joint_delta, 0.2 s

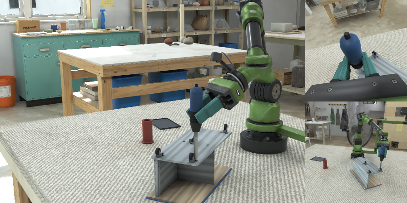R joints -15 20 34 104 -101 57 -92, 476 260 250, 85 -5 -53, -6 -100 1, 33. Camera 1087 1149 540, -46 -85 -23, -88 48 -2

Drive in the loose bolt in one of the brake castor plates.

R500496502508497495513467
